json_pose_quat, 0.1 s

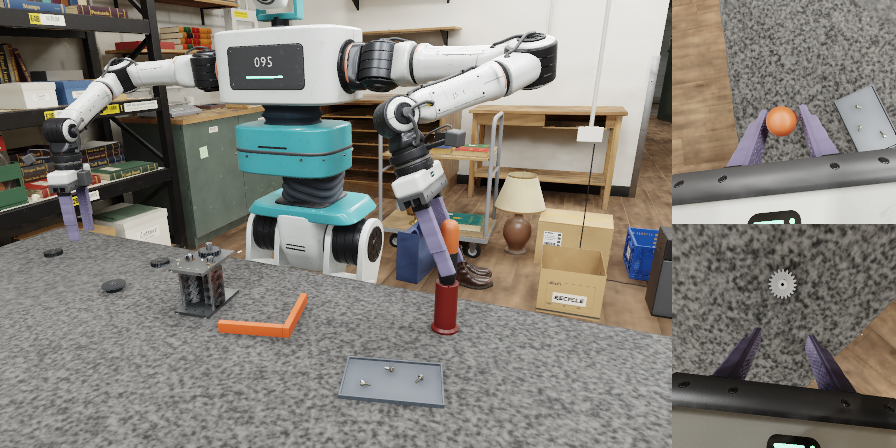R 334 -482 58, 0 0 -100, -87 -50 0, 69. L 322 477 129, 0 39 -92, 100 0 0, 46. Base. Camera 1063 647 451, -84 -44 -32, -45 89 -3
{"right": {"position": [0.334, -0.482, 0.058], "rotation": [0.001, -0.865, 0.502, -0.002], "gripper": 0.069}, "left": {"position": [0.322, 0.477, 0.129], "rotation": [0.141, -0.692, -0.694, -0.139], "gripper": 0.046}, "base": [0.000, 0.000, 0.000]}

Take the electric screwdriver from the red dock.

{"left": {"gripper": 0.021}}
